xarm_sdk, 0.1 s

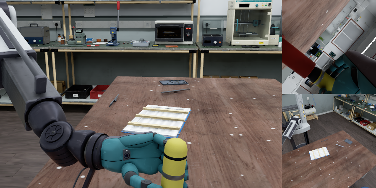R 658 -564 905, 56 -83 0, 83 56 0, 30, tips 15 25 121, 21 68 123, 4 70 122, -12 71 119, -28 66 107. Base. Camera 653 -992 1165, -9 96 -26, 100 9 0
arm.set_servo_cartesian([657.6, -564.4, 905.1, 104.9, 89.7, 49.1])
arm.set_gripper_position(271)
arm.move_thumb(15.4, 24.8, 121.0)
arm.move_index(21.1, 68.5, 123.0)
arm.move_middle(3.7, 70.4, 122.3)
arm.move_ring(-12.5, 71.2, 119.1)
arm.move_little(-27.8, 66.2, 107.4)
base.move(0.0, 0.0, 0.0)

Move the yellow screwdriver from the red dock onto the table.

arm.set_servo_cartesian([658.0, -564.8, 905.6, 94.8, 89.7, 39.0])
arm.set_gripper_position(138)
arm.move_thumb(17.4, 45.2, 114.6)
arm.move_index(20.7, 55.1, 119.9)
arm.move_middle(3.8, 65.2, 120.9)
arm.move_ring(-12.4, 69.2, 118.6)
arm.move_little(-27.7, 66.7, 107.4)
base.move(-0.1, 0.0, 0.0)
